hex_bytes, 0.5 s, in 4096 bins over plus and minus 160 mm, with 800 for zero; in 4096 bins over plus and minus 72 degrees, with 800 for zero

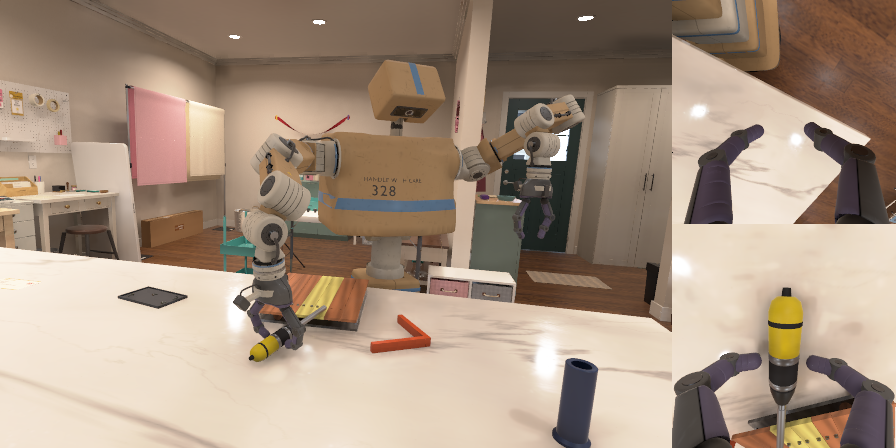R -101 362 750, 10 99 13, -80 0 60, 46, tips 0 -32 130, 0 31 130. L 537 177 1079, -1 100 0, 96 1 28, 47, tips 0 32 146, 0 -32 147. Base. Camera 378, 1 16 99, 100 -4 0

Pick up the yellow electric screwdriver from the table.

7F9801805800800800B258008268008007C8802800800800800800800A14800800800800800800800800800
